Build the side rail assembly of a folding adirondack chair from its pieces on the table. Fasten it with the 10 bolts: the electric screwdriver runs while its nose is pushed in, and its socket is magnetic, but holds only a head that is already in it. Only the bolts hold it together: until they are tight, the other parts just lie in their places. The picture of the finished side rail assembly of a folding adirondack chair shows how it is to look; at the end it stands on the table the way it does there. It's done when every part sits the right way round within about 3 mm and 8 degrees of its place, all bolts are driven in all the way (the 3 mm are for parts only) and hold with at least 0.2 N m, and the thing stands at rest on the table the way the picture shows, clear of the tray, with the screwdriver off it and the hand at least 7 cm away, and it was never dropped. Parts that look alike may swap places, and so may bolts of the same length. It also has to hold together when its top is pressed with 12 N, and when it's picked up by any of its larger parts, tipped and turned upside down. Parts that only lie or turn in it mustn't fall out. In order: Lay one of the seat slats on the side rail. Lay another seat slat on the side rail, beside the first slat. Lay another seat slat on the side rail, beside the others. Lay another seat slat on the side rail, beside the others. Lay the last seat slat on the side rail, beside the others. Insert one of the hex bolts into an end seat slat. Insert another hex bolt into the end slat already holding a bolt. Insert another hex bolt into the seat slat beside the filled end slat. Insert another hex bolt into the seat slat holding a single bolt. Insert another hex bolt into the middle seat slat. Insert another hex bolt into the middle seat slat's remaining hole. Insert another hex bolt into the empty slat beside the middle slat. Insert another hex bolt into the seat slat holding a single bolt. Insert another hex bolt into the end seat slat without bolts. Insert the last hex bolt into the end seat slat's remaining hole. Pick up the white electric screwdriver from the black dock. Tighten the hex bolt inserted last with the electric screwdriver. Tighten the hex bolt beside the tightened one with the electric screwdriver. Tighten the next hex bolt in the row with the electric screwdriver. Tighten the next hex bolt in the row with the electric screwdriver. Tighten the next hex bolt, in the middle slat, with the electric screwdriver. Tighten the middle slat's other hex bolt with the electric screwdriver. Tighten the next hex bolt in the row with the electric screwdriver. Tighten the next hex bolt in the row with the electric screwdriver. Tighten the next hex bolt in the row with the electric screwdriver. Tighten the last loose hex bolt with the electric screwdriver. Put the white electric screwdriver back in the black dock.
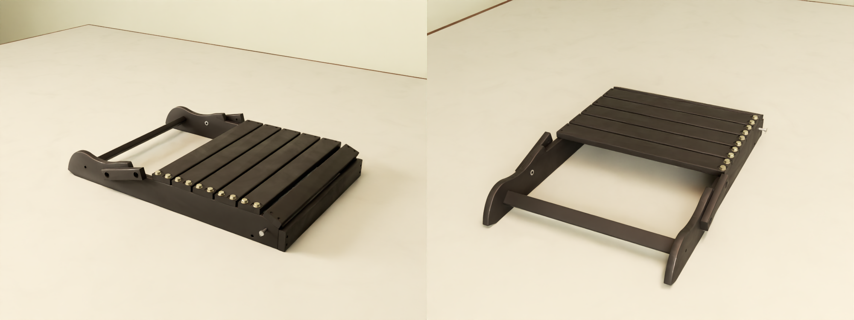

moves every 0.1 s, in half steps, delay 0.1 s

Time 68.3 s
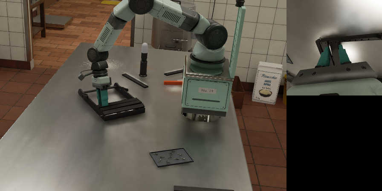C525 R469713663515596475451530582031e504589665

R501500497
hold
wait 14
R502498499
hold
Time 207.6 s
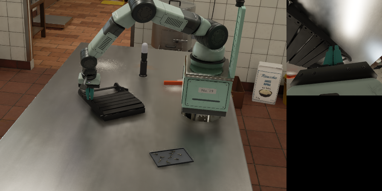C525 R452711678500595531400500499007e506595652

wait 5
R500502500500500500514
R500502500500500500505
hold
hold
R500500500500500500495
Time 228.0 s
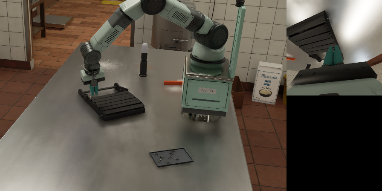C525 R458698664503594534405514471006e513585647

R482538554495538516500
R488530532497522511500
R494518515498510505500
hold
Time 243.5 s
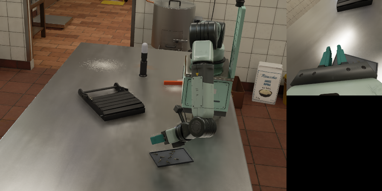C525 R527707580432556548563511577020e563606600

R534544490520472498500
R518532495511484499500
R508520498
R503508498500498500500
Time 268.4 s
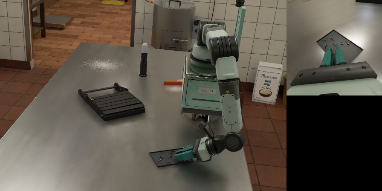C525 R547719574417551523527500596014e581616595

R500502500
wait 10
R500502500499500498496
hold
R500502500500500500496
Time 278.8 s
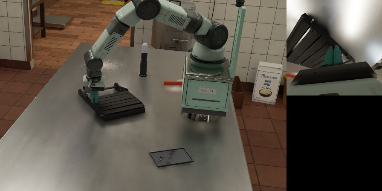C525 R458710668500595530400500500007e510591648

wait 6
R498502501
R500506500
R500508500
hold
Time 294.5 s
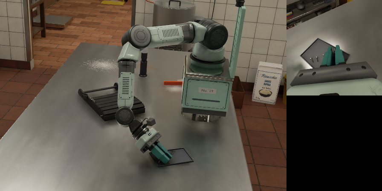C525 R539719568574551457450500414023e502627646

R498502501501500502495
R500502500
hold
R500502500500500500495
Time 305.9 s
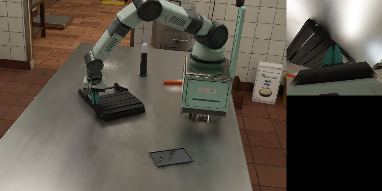C525 R459711665500595530400500500007e511592645

hold
hold
hold
hold
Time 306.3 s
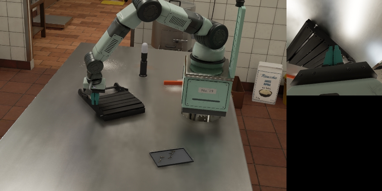C525 R459711665500595530400500500007e511592645

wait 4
R501502502
hold
hold
hold
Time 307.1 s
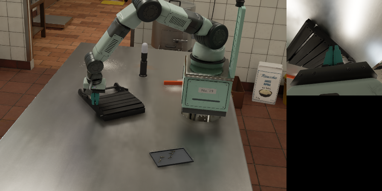C525 R459711665500595530400500500007e511592645

R500500500500500500505
hold
hold
hold
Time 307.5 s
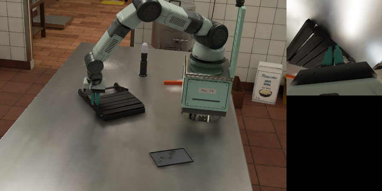C525 R459711665500595530400500500012e511592646

hold
hold
hold
hold
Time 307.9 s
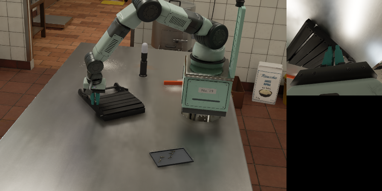C525 R459711665500595530400500500012e511592646

hold
hold
hold
hold
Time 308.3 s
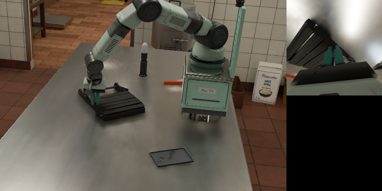C525 R459711665500595530400500500012e511592646

hold
hold
hold
hold
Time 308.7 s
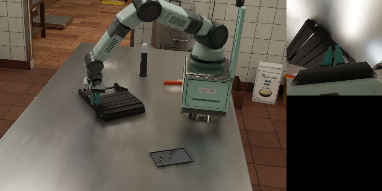C525 R459711665500595530400500500012e511592646

hold
hold
hold
R500498500
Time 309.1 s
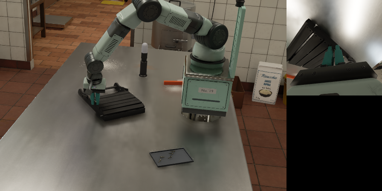C525 R459711665500595530400500500012e511592646

R502492499
R502478495501498497500
R503464489502492496500
R507452475506480490500
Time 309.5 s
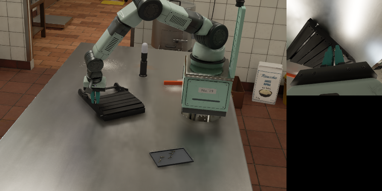C525 R460708665501595531400501499012e511591646

R513446458511466482500
R520452443517448474500
R527460430523434468509
R532470422526426465500e529508454
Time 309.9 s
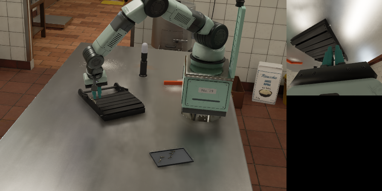C525 R463698655504592540406517471012e516586641

R535478423528426464500
R538484425529424463500
R540488429530424464500
R544492431530424464500
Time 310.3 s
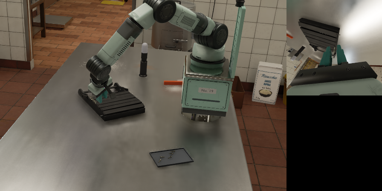C525 R470693640500581558442547434021e523589631

R543494439531426466500
R547498437533424465500
R548498438534426467500
R551498439535426469500
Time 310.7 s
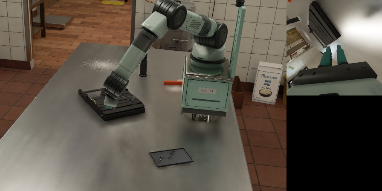C525 R479692626483568571495571430021e532592620

R553498440537424468500
R554500442538426469500
R557502442539426471500
R559506446540426473500
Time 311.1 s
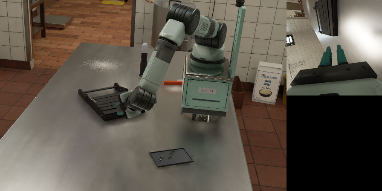C525 R492692612454555570549581469021e547594609

R558508449539426476500
R562510451542426476500
R561510454541426479500
R567512455542424481500
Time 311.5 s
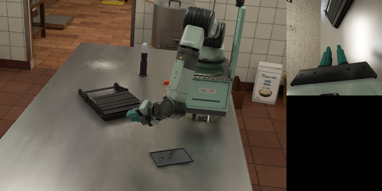C525 R502694603432547556565574517021e558594605

R567510460543424483500
R566512463543424487500
R566516463541424488500
R566520463541422491500e555498496
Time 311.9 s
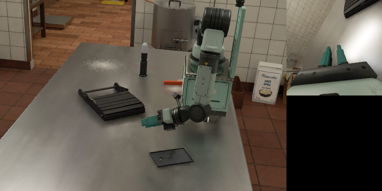C525 R518697593413543522543550575021e576593602

R565520465542422492500
R567524469539422496500
R568528470538422499500
R568536473535422501500
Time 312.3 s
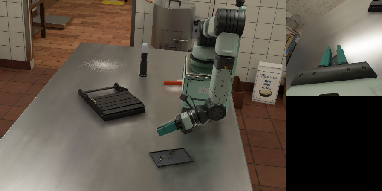C525 R530701586412545488501526596021e584593601

R569544475533420502500
R562550479527430503500
R546550483521444504500
R527542487512462505500
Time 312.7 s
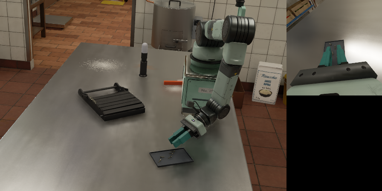C525 R543710581426550456451504587021e593599599

R512530493505478502500
R504516495
hold
hold
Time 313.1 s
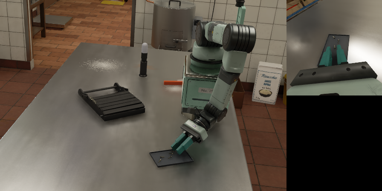C525 R546716580432551448439500579021e594605597

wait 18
R500500500500500500495
R496502498
R490504494500498500497
R482508489500496500500
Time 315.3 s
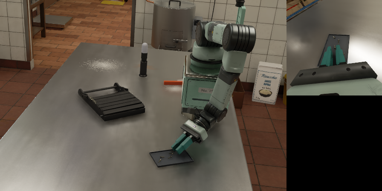C525 R546716580432551448439500580016e594605597

R478512485500496500500
R479512487
R486510492500498500500
R493508495
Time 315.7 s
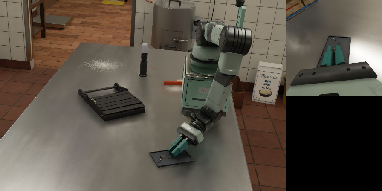C525 R542718577433551446438500578013e590608597

hold
R499504498
hold
R499502498
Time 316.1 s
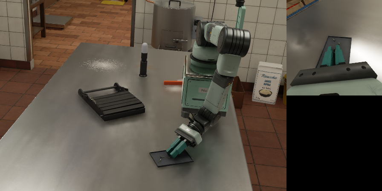C525 R541719577433551446437500578013e590609596

R499504498
hold
hold
hold
hold
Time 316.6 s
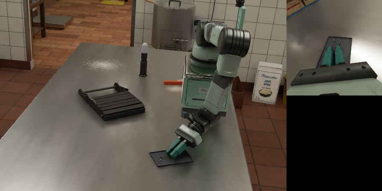C525 R541719576433551446437500578013e590609596

hold
hold
R501504502
R502504503
R504502502
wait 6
R500502500500500500496
hold
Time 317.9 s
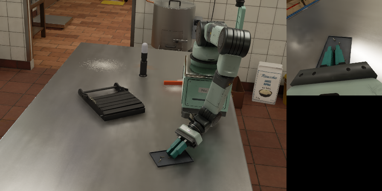C525 R541719576433551446437500578013e590609596

hold
R501502502502500499497
Re507502501
hold
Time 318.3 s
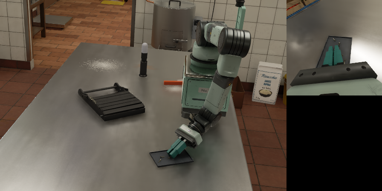C525 R541719576433551446437500578006e590609596

hold
R499500503
R499496503
R501492502
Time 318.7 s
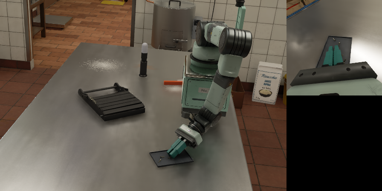C525 R541719577433551446437500578006e591609596

R500492500
hold
R500498500
hold
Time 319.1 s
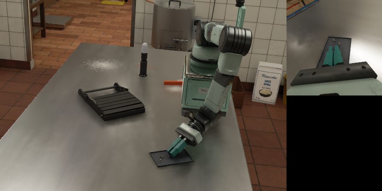C525 R541718577433551446437500578006e591608597

hold
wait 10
R498498501
R496488500497504499500
R488474502494514497500
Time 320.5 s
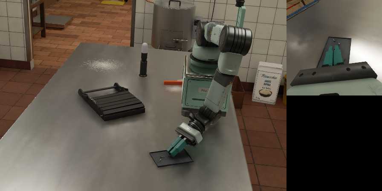C525 R541717577433551446437500578006e591607597

R473458509486530492500
R458448515478544489500
R445446520470560487500
R437452527464570488500
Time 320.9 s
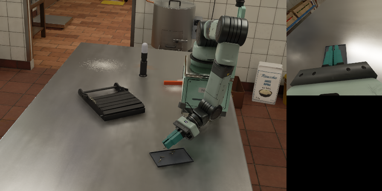C525 R534708579424550458459514590006e587599599

R434460530459574489500e463470512
R435468535456576491500
R433474536455576493500
R432478538454578496500
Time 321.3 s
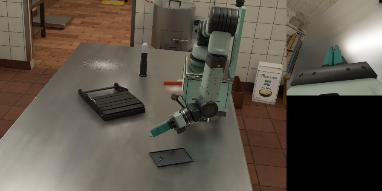C525 R519700587412547492517547587006e575591602

R437480538453574499500
R439482542453576502500
R440484543454574503500
R438486544453574506500
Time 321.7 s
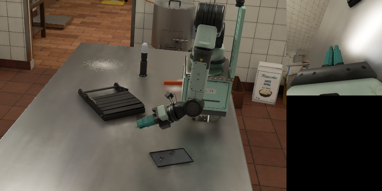C525 R507696594415549519551568552006e567590604

R440488548455574510500
R442490551454576512500
R447492553454572512500
R448494555455574514500
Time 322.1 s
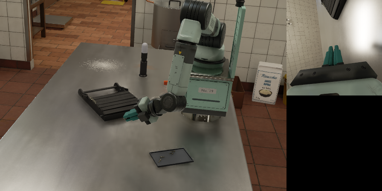C525 R494694606431555547557581488006e552588610

R447494557456576516500
R450496558457576517500
R453496559459574521500
R455496558460574523500
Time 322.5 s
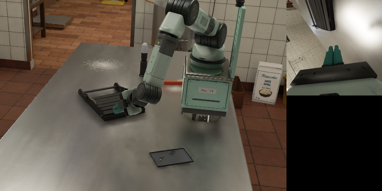C525 R485693617451564559531577444006e543587615

R454496561460574523500
R457498561462574522500
R459502565464576522500
R460504567465578524500
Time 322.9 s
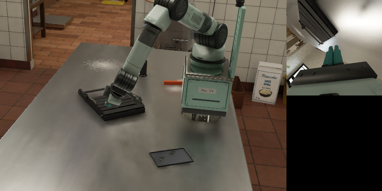C525 R476692630472574561481558421006e533585624

R462508567465576524500
R467510567468576525500
R469512571470576524500
R470516570470576524500
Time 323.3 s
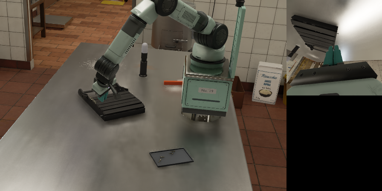C525 R468694644490584553430532436006e524583634

R473524570471578526500
R477532566473576525500
R482540558477566520500
R486540549481550515500e467512544
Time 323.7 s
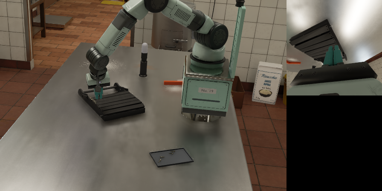C525 R463700658499593537403508479006e516583645

R491534533488532511500
R494522517494516506500
hold
R499502503500502500500
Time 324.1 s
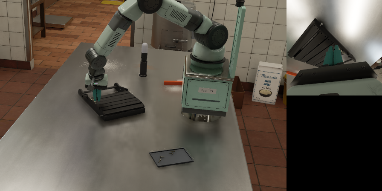C525 R462706664500595530400500499006e511585651

hold
hold
hold
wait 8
R499504498
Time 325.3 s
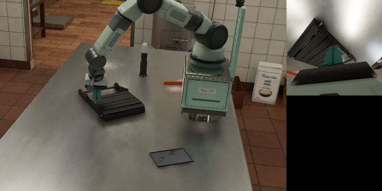C525 R462706664500595530400501500006e511586651

R500508496
R501514493
R501516490
R502514492
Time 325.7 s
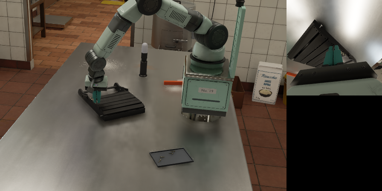C525 R462708663500595530400501500006e511587651

R502510495
R499506498
R500504500
hold
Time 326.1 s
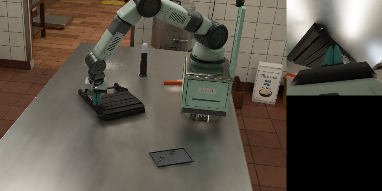C525 R462710662500595530400500500006e510589650

hold
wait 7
R498500501
hold
R498500501
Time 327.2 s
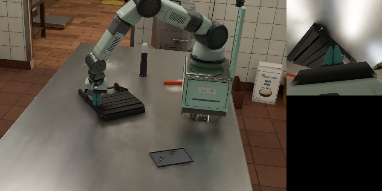C525 R462710662500595530400500500006e510589650

hold
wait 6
R500504500
R502508499
hold
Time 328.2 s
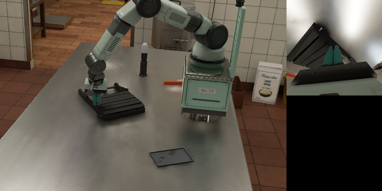C525 R462711662500595530400500500006e510589650

hold
hold
hold
hold
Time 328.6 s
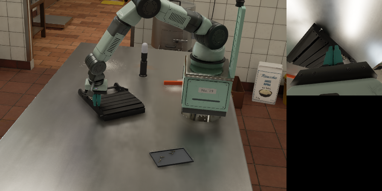C525 R462711662500595530400500500006e510590649

hold
hold
R500500500500500500505
hold
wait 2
